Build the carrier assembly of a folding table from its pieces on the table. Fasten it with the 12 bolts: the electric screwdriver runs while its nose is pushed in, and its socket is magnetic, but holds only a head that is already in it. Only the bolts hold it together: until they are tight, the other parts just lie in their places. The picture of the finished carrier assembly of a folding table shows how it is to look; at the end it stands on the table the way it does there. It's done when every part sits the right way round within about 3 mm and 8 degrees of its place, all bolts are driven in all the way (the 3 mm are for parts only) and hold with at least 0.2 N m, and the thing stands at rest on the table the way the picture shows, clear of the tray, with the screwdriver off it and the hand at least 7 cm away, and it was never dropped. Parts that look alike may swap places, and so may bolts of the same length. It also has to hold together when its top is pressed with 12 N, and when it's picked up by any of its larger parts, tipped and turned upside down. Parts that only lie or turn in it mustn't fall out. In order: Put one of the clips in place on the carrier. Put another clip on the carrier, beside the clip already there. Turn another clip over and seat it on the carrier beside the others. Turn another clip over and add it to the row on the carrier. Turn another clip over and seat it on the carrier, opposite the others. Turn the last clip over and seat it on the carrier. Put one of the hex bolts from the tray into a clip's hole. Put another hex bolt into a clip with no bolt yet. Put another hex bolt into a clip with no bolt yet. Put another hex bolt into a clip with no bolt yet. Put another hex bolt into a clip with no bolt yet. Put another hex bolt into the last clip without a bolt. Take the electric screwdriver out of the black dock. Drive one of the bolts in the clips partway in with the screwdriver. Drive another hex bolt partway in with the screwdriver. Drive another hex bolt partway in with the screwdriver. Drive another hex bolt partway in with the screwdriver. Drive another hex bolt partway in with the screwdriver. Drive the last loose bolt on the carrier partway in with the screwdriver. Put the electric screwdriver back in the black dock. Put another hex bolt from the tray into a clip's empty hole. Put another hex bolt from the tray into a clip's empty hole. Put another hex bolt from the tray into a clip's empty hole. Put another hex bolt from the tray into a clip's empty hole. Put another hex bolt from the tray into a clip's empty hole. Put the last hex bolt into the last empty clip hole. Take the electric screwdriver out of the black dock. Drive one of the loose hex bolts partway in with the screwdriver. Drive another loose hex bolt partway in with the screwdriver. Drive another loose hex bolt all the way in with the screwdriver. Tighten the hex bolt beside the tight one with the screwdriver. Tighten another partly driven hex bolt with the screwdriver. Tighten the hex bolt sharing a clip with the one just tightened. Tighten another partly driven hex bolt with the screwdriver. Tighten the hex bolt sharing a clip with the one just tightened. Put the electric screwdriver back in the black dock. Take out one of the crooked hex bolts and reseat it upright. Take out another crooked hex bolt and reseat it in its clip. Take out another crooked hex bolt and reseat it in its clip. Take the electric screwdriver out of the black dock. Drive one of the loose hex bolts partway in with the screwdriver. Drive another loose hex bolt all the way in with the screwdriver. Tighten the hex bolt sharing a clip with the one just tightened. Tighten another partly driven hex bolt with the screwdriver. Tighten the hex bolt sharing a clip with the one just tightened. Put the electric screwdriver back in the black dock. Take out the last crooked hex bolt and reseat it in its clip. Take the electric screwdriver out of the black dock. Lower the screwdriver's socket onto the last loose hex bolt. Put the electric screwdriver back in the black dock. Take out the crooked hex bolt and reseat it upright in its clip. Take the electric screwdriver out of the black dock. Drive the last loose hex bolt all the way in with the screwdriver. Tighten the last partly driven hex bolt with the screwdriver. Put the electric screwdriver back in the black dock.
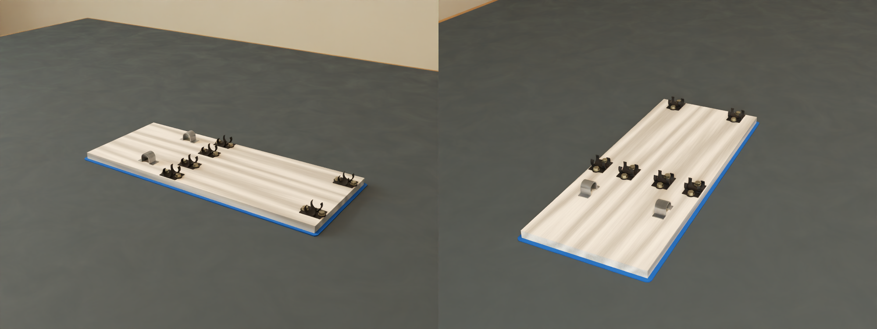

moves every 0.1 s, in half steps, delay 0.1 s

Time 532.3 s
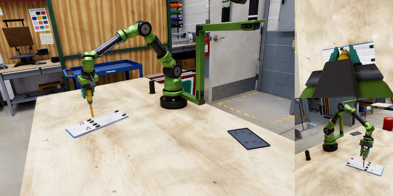C520 R409583509473590533577500564034e491502518

R495500496
R493500497
R494500499
R496500498
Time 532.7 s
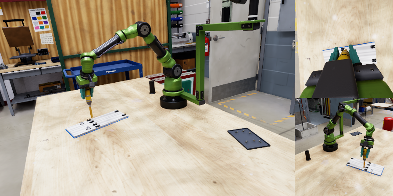C520 R408584508473590533577500564034e490503518

R495500496
R496502498
R496502498
R494500499
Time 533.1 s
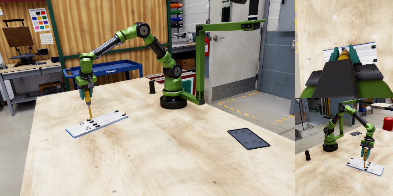C520 R407584508473590533577500564034e490504517

R493500497
hold
hold
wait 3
Re505502486
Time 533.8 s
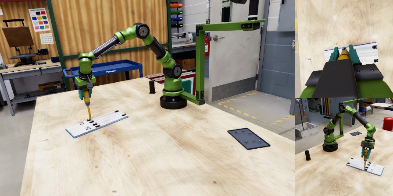C520 R406584508473590533577500564034e489505517

hold
hold
hold
hold
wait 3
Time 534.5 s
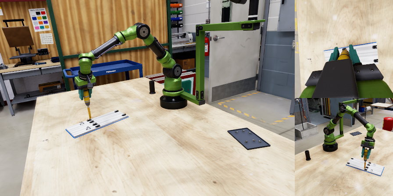C520 R406584508473590533577500564034e490505515

hold
R500500500500504500500
R500500500500506500500
hold
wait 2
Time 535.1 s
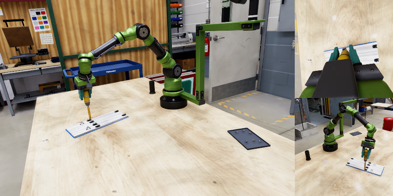C520 R406585508474590534579500562034e489505515

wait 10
R500502500
R500504500
R500506500
R500506500
hold
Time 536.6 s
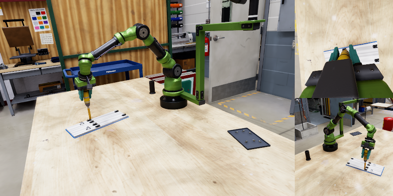C520 R406586508474590534579500562034e489506514

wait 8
R500500500
R500502500
R500504500
R500508500
R500510500
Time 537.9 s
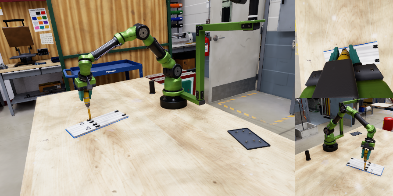C520 R406586508474590534579500562034e489506514

R500510500
hold
hold
hold
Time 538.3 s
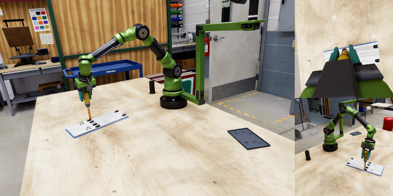C520 R406587508474590534579500562034e489506514

hold
hold
hold
hold
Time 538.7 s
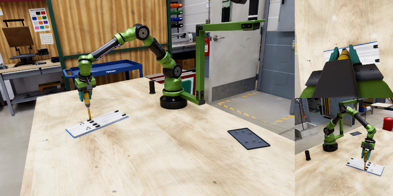C520 R406587508474590534579500562034e489506514

hold
hold
hold
R500504500
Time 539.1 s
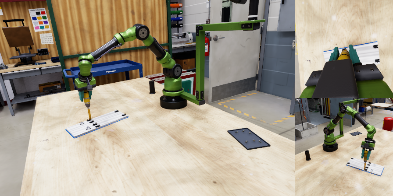C520 R406587508474590534579500562034e489506514

R500502500
R500500500
R500498500
hold
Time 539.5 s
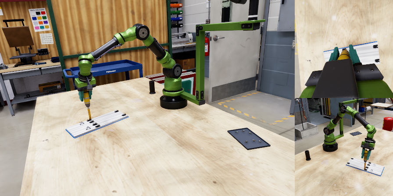C520 R406586508474590534579500562034e489506514

hold
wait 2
Re509504479
hold
hold
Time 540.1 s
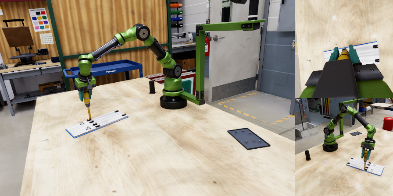C520 R406586508474591534579500562034e490506512

hold
hold
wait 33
R501500502
R505500504498500504500
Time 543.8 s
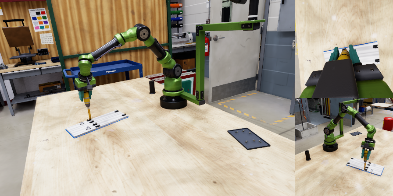C520 R406586508474590534579500562034e490506512

R507500507493500507500
R513500511491500511500
R514502512489500515500
R518502514487500517500
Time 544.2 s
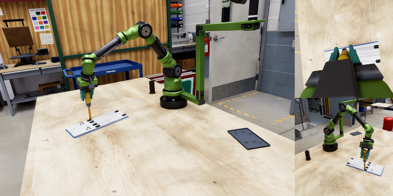C520 R408587509468590528578509561034e495501515

R518504514487500517500
R518506514487500517500
R518508514486500515500
R518508514486500515500
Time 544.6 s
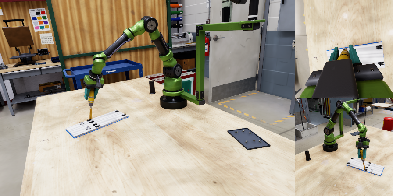C520 R412587512455587519576526560034e502496520

R518510514486502515500
R515510511489502513500
R510508507493500507500
R506506505495500504500
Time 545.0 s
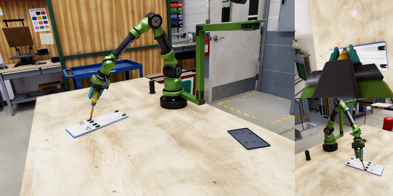C520 R415589515445583511572541556034e507494523

R502504503
R501498502
R500490500
R500482500
